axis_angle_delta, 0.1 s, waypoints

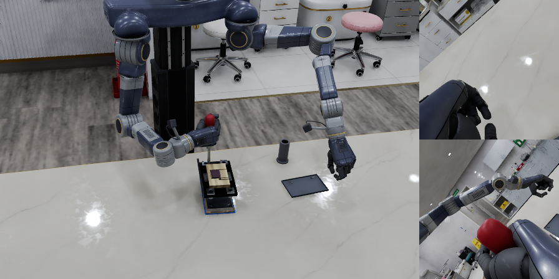R 301 16 248, -77 63 8, 63 77 9, 0, tips 35 62 103, 20 36 71, 5 36 68, -9 32 63, -22 31 60. L 591 351 110, -6 4 -100, -100 6 6, 0, tips 18 -36 107, 19 -58 108, 6 -44 74, -10 -40 66, -22 -39 60. Base. Camera 1620 -558 1149, -76 32 -57, 38 93 2

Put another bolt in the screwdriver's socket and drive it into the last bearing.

right position: 0.1 0.0 -0.4; rotation: 0.31 0.95 -0.04 1.8; thumb: -0.1 0.2 -0.1; index: 0.3 1.0 -1.6; middle: 0.0 0.9 -1.2; ring: -0.2 1.1 -0.9; little: -0.1 1.0 -1.2
left position: -1.0 -1.2 -0.5; rotation: 0.04 -0.03 1.00 21.5; gripper: 0.0; thumb: 0.0 0.0 -0.1; index: -0.1 0.0 -0.1; middle: 0.0 0.0 0.0; ring: 0.0 0.0 0.0; little: 0.0 0.0 0.0
base: 0.0 -0.1 0.0
